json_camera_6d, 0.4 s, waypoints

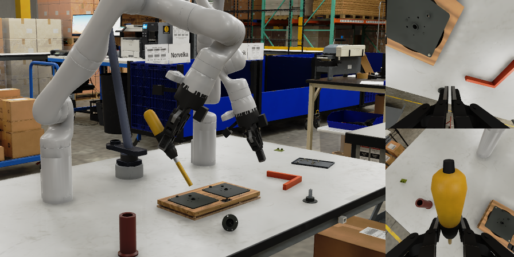R -64 28 1328, -48 86 17, 19 -9 98, 31. L 217 81 1697, 33 94 8, 27 -18 95, 5. Camera 1275, 1 -98 -18
{"right": {"position": [-0.064, 0.028, 1.328], "rotation": [-0.858, -0.498, 0.125, 0.193, -0.088, 0.977], "gripper": 0.031}, "left": {"position": [0.217, 0.081, 1.697], "rotation": [-0.903, 0.294, 0.313, 0.270, -0.179, 0.946], "gripper": 0.005}}

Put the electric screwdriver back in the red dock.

{"right": {"position": [-0.104, 0.029, 1.265], "rotation": [-0.722, -0.634, -0.278, -0.341, -0.024, 0.940], "gripper": 0.000}, "left": {"position": [0.297, 0.055, 1.724], "rotation": [-0.927, 0.217, 0.305, 0.271, -0.174, 0.947], "gripper": 0.008}}
